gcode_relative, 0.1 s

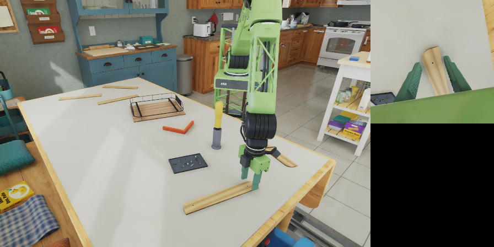R 893 136 19, 1 0 -100, 77 63 0, 52. Base. Camera 1564 91 600, -85 -25 -47, -28 96 -1

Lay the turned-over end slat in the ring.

G91 G1 X3.6 Y-5.1 Z6.9 A0.0 B0.0 C0.0 S55.1
